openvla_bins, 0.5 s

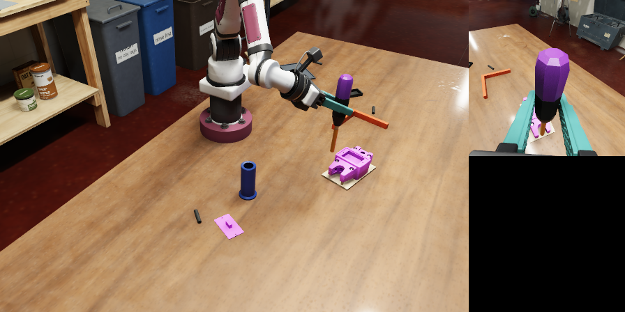R 263 -119 1018, 82 24 51, 30 59 -75, 32. Camera 1528, 0 -79 -61

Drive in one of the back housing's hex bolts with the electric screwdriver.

172 152 159 128 115 120 1
